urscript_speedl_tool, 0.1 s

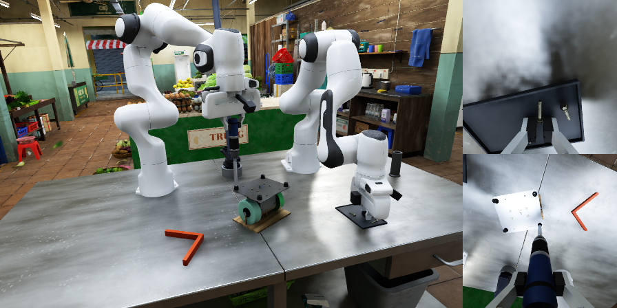R -4 199 914, 1 100 -1, -84 0 -54, 31. L 434 522 881, 1 100 0, 2 0 -100, 8. Camera 541, -1 31 95, 100 5 0

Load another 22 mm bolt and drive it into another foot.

speedl(in_tool([0.000, 0.000, 0.000, 0.00, 0.00, 0.00]), a=5) # right
rq_move(255) # right
speedl(in_tool([-0.002, -0.002, 0.016, 0.00, 0.00, 0.00]), a=5) # left
rq_move(181) # left
